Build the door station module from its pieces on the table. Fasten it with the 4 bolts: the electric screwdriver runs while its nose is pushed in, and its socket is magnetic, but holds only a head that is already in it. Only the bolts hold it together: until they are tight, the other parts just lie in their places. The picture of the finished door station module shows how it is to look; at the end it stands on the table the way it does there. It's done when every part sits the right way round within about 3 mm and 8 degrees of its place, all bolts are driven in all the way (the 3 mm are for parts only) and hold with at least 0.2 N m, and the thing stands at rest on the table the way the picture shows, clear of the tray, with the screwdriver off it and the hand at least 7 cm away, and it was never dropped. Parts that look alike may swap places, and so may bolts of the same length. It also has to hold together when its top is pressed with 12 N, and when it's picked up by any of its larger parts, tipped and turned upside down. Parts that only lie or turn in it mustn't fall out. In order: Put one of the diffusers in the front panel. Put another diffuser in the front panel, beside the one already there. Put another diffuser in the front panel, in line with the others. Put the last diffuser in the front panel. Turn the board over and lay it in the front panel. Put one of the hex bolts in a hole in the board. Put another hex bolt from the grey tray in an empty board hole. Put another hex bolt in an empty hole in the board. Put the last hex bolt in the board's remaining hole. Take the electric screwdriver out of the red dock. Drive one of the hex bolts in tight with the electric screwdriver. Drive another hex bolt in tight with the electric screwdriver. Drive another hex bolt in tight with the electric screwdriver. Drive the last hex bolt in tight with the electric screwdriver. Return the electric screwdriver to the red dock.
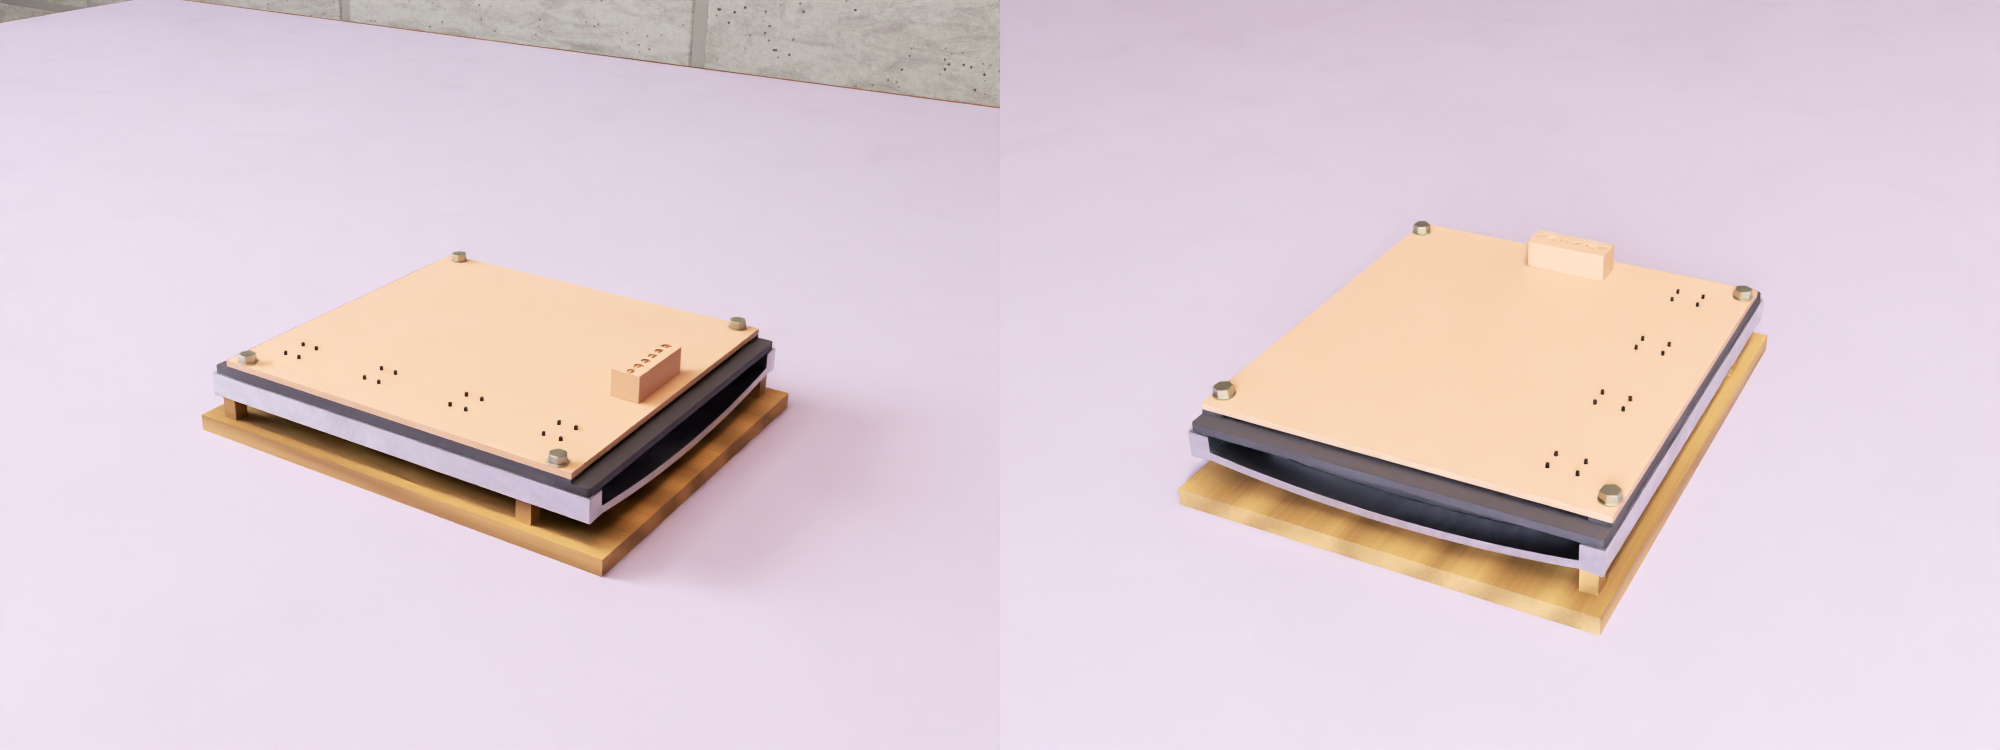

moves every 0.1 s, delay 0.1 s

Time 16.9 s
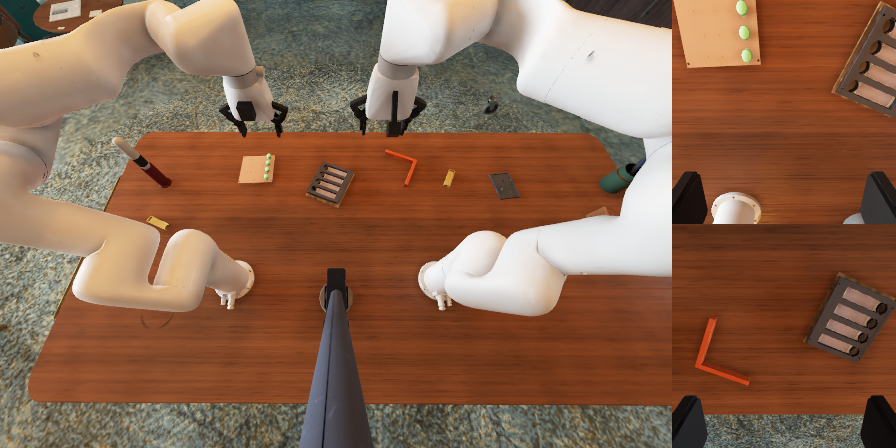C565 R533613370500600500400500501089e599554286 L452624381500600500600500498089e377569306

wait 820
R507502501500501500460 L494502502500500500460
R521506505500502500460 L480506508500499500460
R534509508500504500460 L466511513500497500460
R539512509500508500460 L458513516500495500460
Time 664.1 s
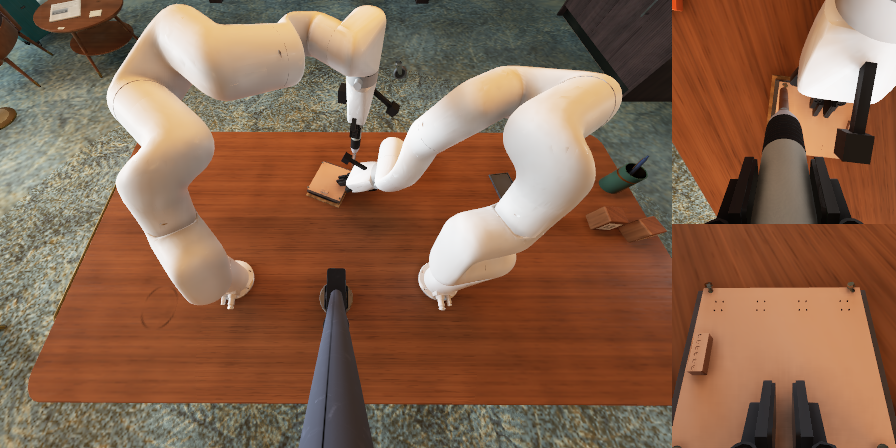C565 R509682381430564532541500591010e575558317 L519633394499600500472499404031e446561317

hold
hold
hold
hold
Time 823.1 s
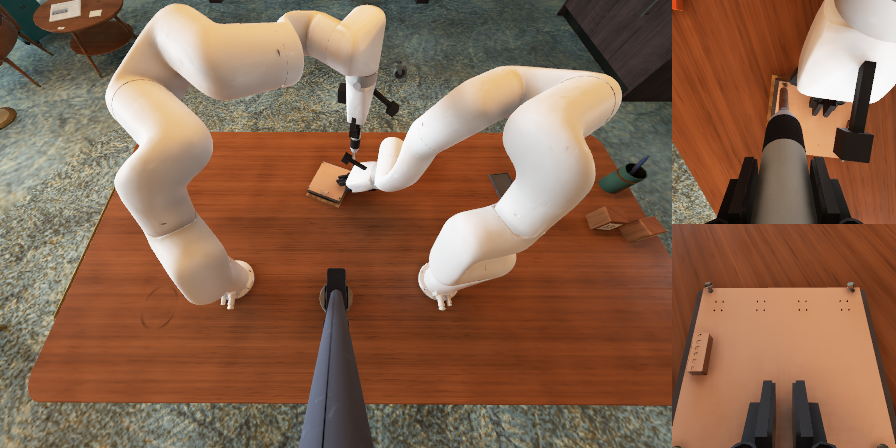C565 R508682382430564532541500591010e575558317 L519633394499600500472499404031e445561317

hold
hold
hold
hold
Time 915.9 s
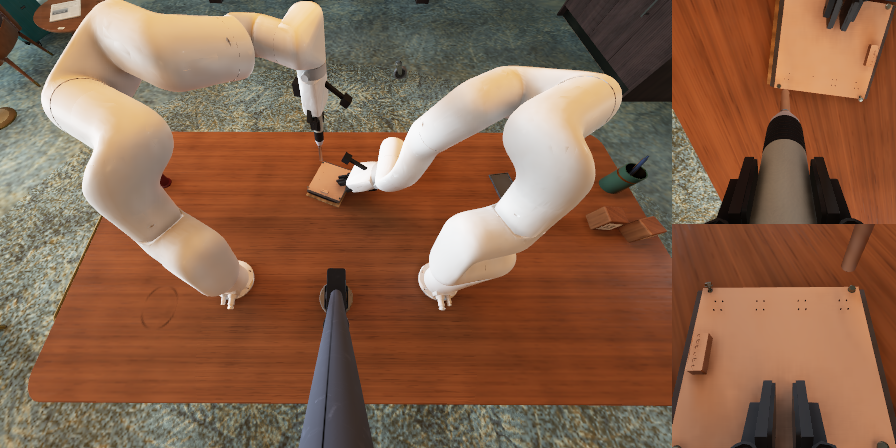C565 R509682382430563532541499591010e575558317 L488635404503600499472500404031e433557315

L458497474497500484500
L458501473497500484500
L458505473497499484500
L462508473497500485500
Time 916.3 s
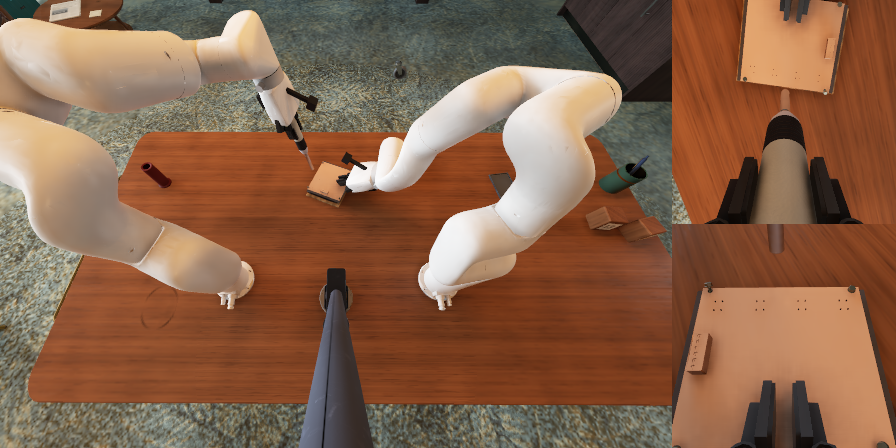C565 R509682382430563532541500591010e575558317 L470635393525597495472503404031e422553299

L464511473497500487500
L472515476497500490500
L487517485
L498515493
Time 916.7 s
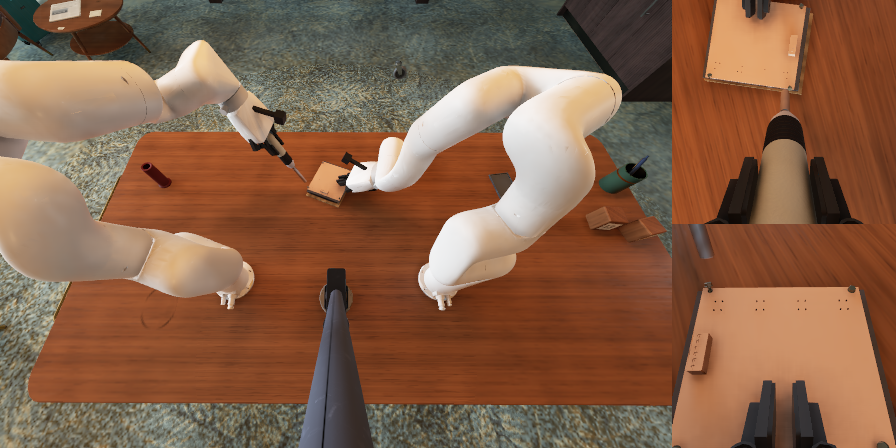C565 R509682382430563532541500591010e575558317 L457641382542590492473504404031e415553287

L501508498500500500500
hold
hold
L500499500
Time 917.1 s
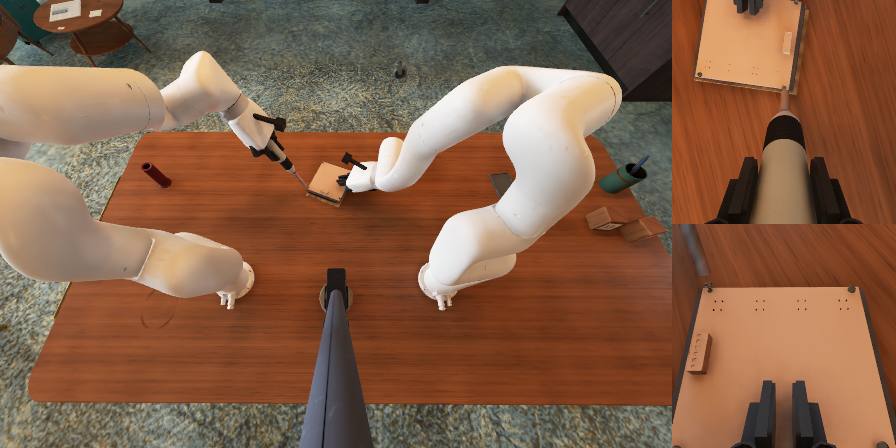C565 R509682382430563532541499591010e575558317 L457644381542590492473504404031e415553287

hold
hold
hold
hold
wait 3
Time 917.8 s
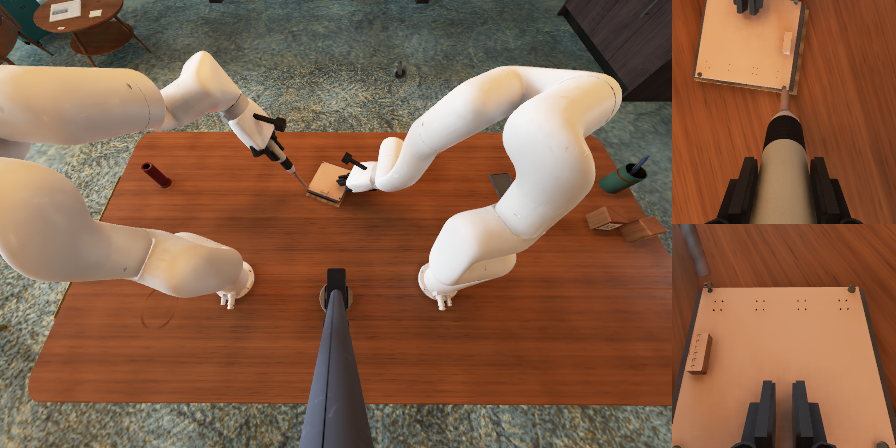C565 R509682382430563532541499591010e575558317 L457644381542590492473504404031e415553287

hold
hold
hold
hold
hold
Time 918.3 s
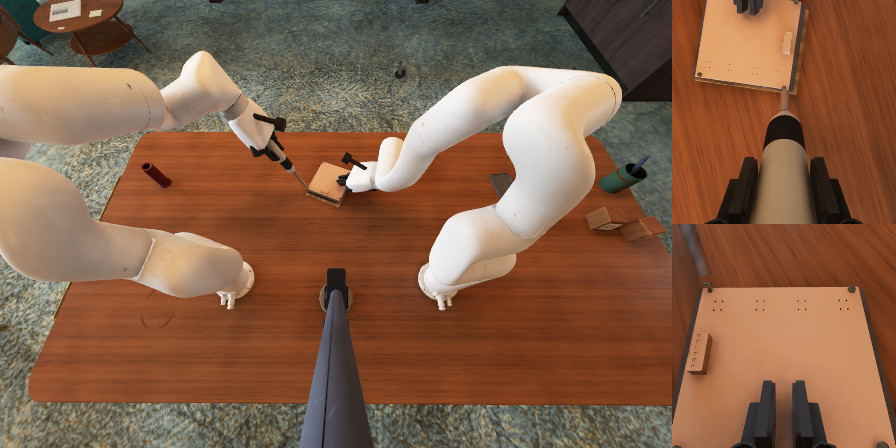C565 R509682382430563532541499591010e575558317 L457644381542590492473504404031e415553287

hold
hold
hold
hold
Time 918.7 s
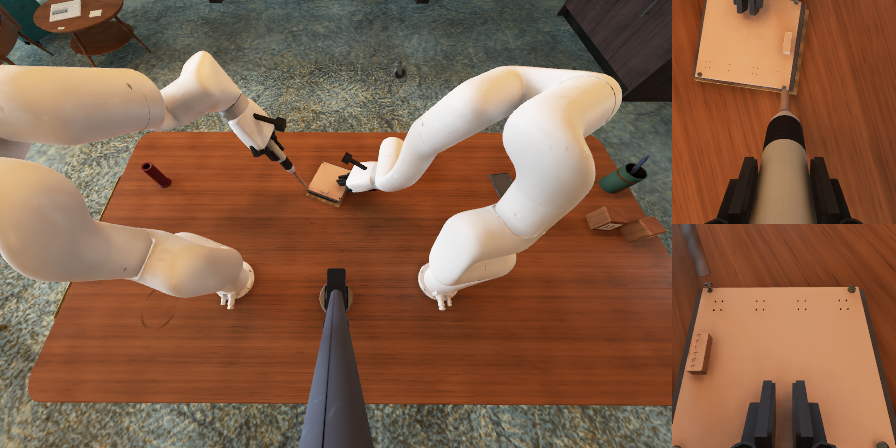C565 R509682382430563532541499591010e575558317 L457644381542590492473504404031e415553287

hold
hold
hold
hold
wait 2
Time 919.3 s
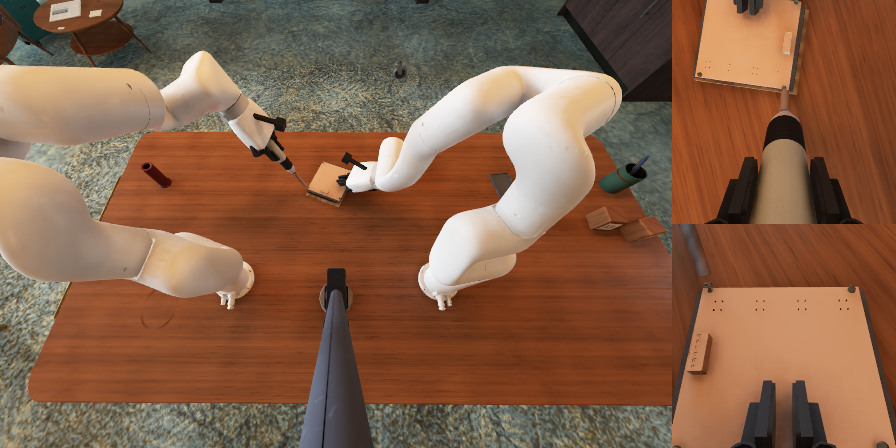C565 R509682382430563532541499591010e575558317 L457644381542590492473504404031e415553287

hold
hold
hold
hold
hold
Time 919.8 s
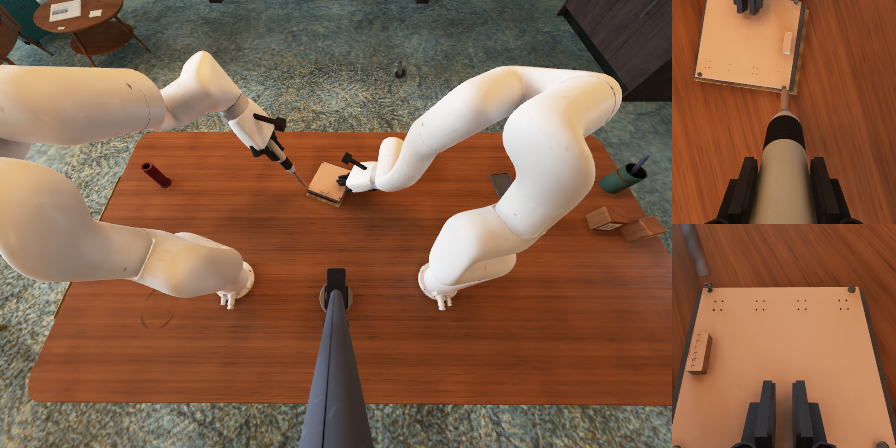C565 R509682382430563532541499591010e575558317 L457644381542590492473504404031e415553287

hold
hold
hold
hold
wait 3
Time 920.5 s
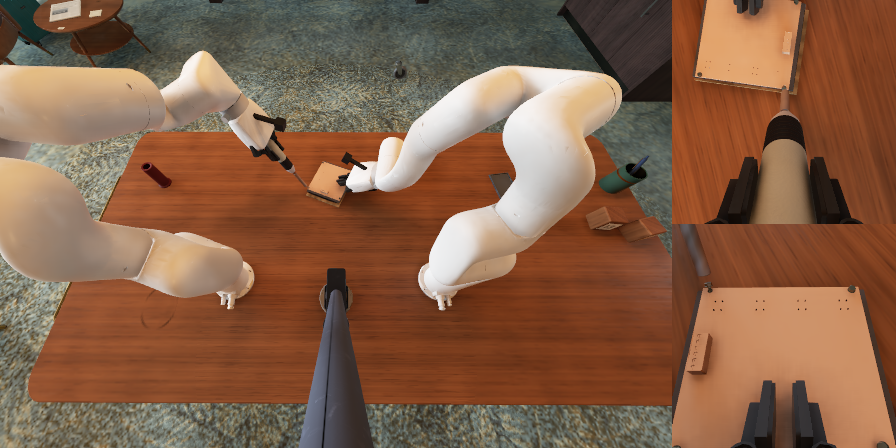C565 R509682382430563532541499591010e575558317 L457644381542590492473504404031e415553287

hold
hold
hold
hold
hold
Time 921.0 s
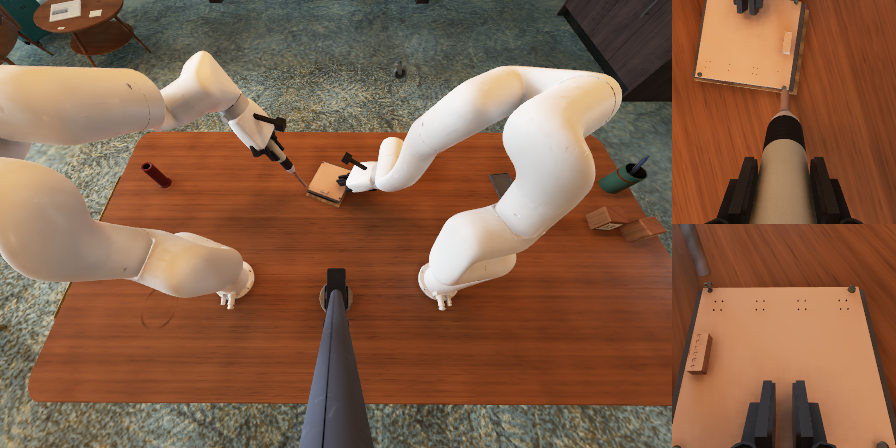C565 R509682382430563532541499591010e575558317 L457644381542590492473504404031e415553287

hold
hold
hold
hold
hold
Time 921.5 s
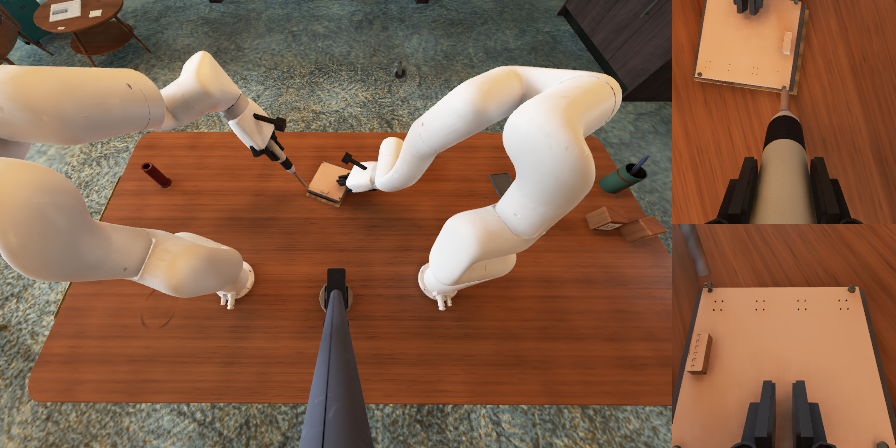C565 R509682382430563532541499591010e575558317 L457644381542590492473504404031e415553287

hold
hold
hold
hold
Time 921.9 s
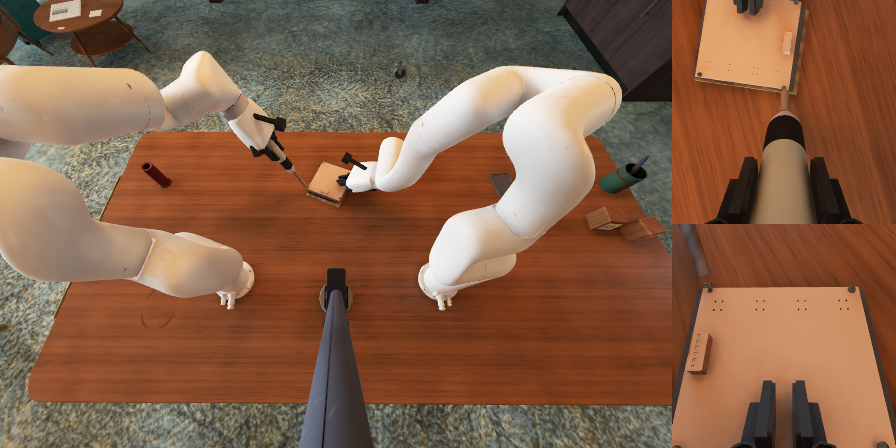C565 R509682382430563532541499591010e575558317 L457644381542590492473504404031e415553287

hold
hold
hold
hold
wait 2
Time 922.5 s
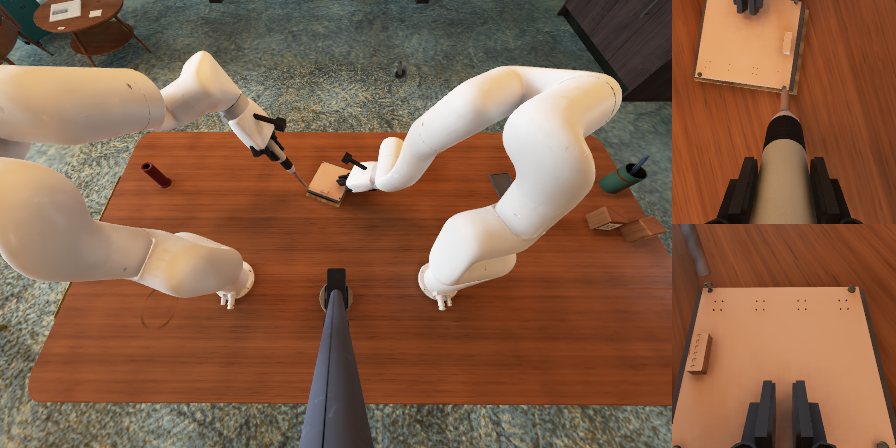C565 R509682382430563532541499591010e575558317 L457644381542590492473504404031e415553287

hold
hold
hold
hold
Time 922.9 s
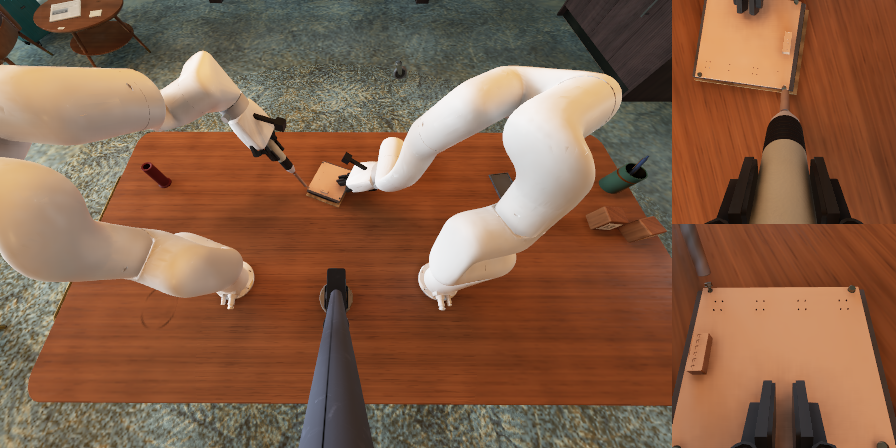C565 R509682382430563532541499591010e575558317 L457644381542590492473504404031e415553287

hold
hold
hold
hold
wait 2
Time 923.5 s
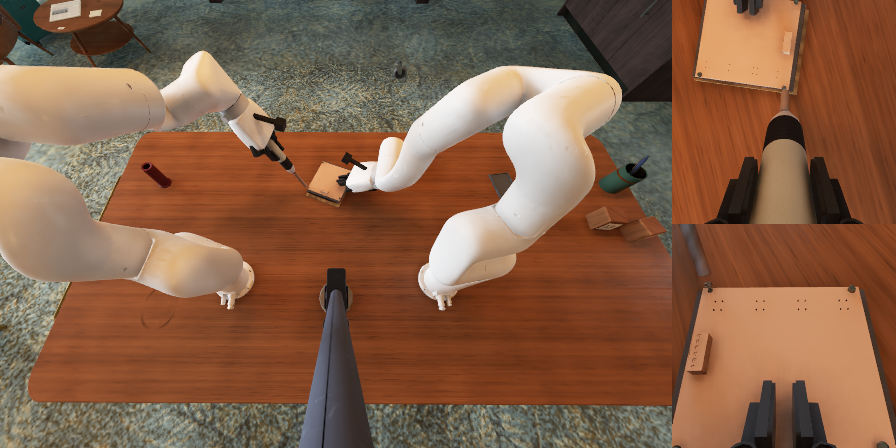C565 R509682382430563532541499591010e575558317 L457644381542590492473504404031e415553287

hold
hold
hold
hold
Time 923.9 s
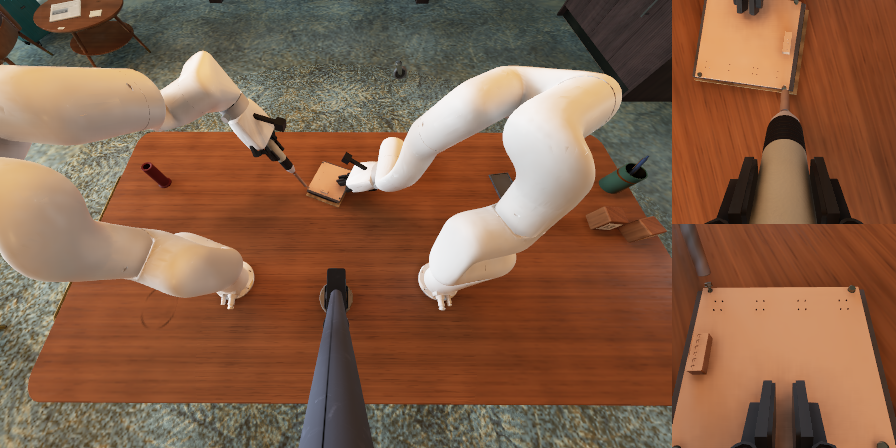C565 R509682382430563532541499591010e575558317 L457644381542590492473504404031e415553287

hold
hold
hold
hold
hold
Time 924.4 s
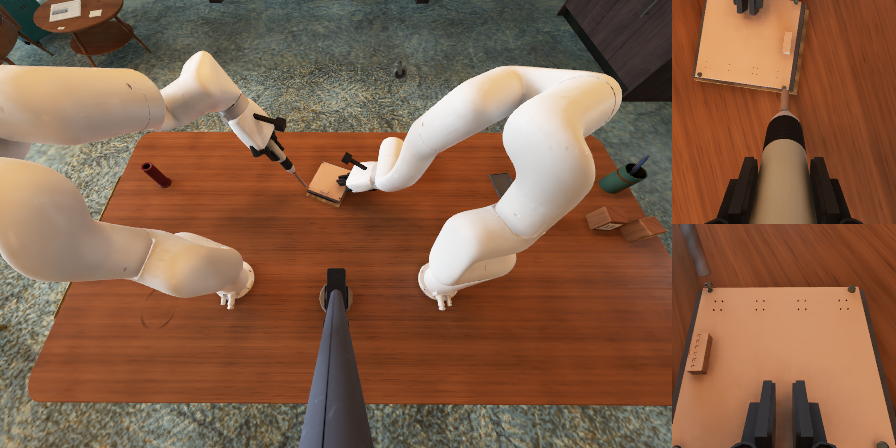C565 R509682382430563532541499591010e575558317 L457644381542590492473504404031e415553287

hold
hold
hold
hold
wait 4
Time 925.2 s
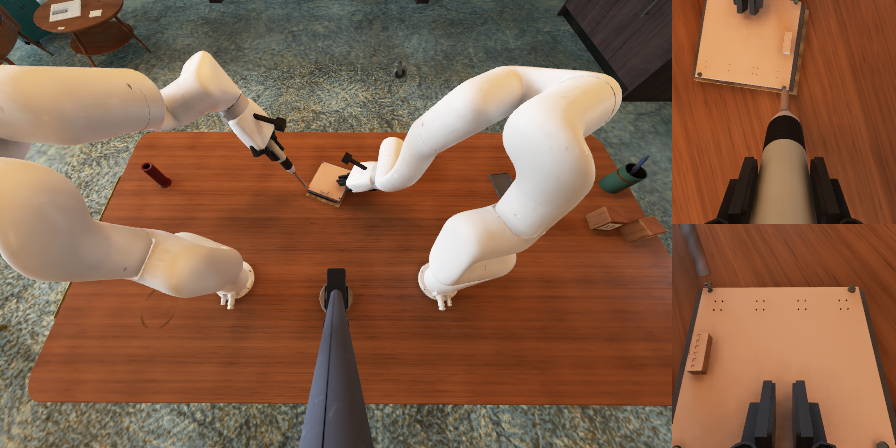C565 R509682382430563532541499591010e575558317 L457644381542590492473504404031e415553287

hold
hold
hold
hold
hold
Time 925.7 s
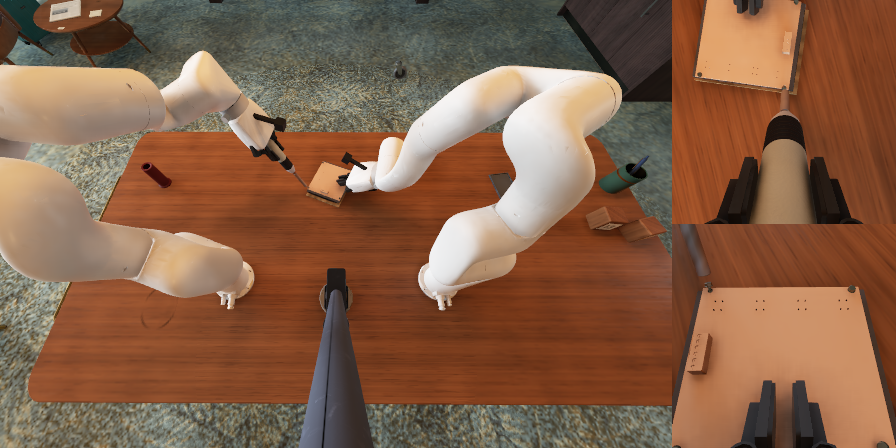C565 R509682382430563532541499591010e575558317 L457644381542590492473504404031e415553287

hold
hold
hold
hold
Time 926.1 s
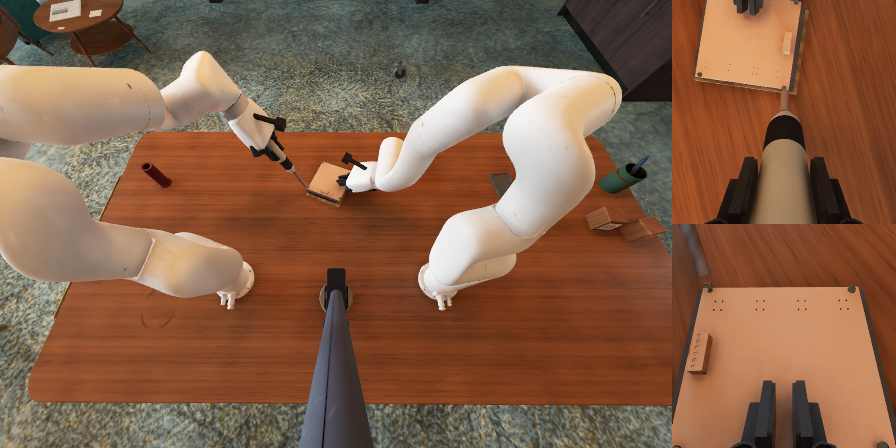C565 R509682382430563532541499591010e575558317 L457644381542590492473504404031e415553287

hold
hold
hold
hold
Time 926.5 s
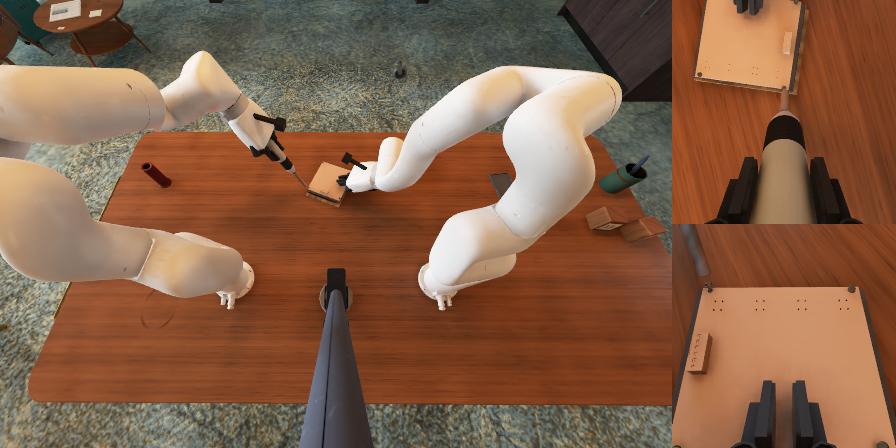C565 R509682382430563532541499591010e575558317 L457644381542590492473504404031e415553287

hold
hold
hold
L500500500
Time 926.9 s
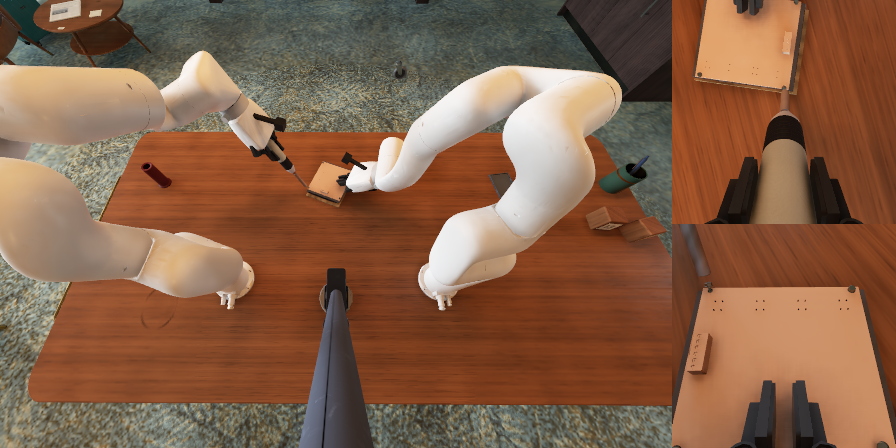C565 R509682382430563532541499591010e575558317 L457644381542590492473504404031e415553287

L502501500
L503502500
L503501500
L502501500
